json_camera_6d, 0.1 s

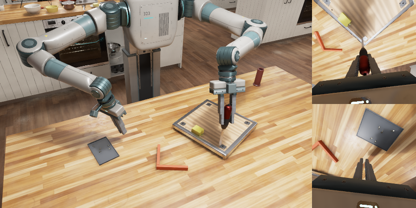R -155 123 1116, 25 72 65, -76 -27 60, 9. L 287 68 977, 6 97 25, 99 -9 14, 32. Camera 820, 0 -81 -58
{"right": {"position": [-0.155, 0.123, 1.116], "rotation": [-0.605, 0.637, -0.477, -0.756, -0.272, 0.595], "gripper": 0.009}, "left": {"position": [0.287, 0.068, 0.977], "rotation": [-0.159, -0.242, 0.957, 0.986, -0.095, 0.140], "gripper": 0.032}}

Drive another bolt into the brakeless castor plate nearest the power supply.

{"right": {"position": [-0.206, 0.139, 1.105], "rotation": [-0.903, 0.376, -0.206, -0.389, -0.515, 0.764], "gripper": 0.010}, "left": {"position": [0.287, 0.069, 0.979], "rotation": [-0.159, -0.242, 0.957, 0.986, -0.094, 0.140], "gripper": 0.022}}
